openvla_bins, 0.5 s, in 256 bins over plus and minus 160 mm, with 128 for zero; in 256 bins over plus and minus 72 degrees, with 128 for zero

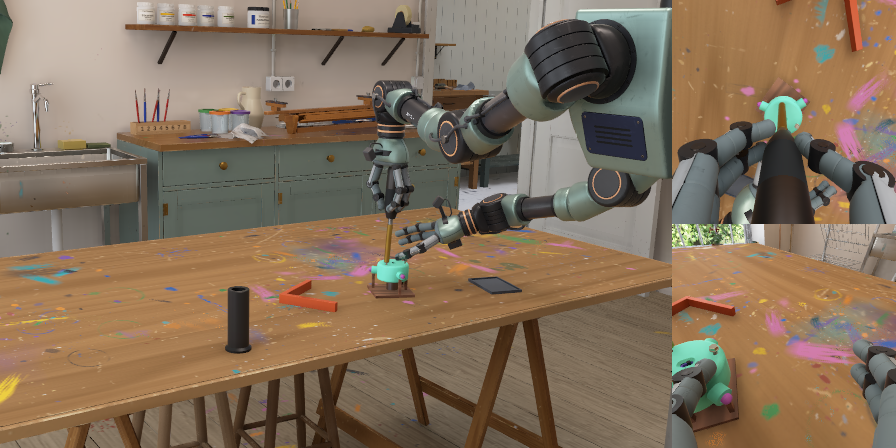R 155 52 2015, -92 34 20, 10 -30 95, 120, tips 0 -69 145, 12 68 147, -12 68 147. L 114 -42 1881, -3 98 21, -71 -17 69, 18, tips 0 18 145, 12 -15 145, -12 -20 147. Base. Camera 553, 3 -98 -21

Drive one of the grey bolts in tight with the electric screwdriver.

128 128 128 128 128 128 242 128 128 128 128 128 128 128 128 128 128 128 128 128 128 128 31 128 130 129 128 127 129 128 126 129 128 128 128
